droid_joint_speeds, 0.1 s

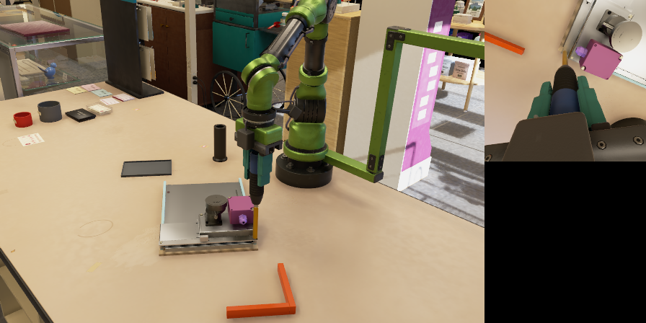R joints -46 16 -25 100 -15 78 -3, 361 171 186, -1 0 -100, 0 -100 0, 32. Camera 991 820 658, -60 -67 -44, -75 66 2

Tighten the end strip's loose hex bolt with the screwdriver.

[0.00, -0.01, 0.00, -0.03, -0.03, 0.05, -0.01, 0.77]
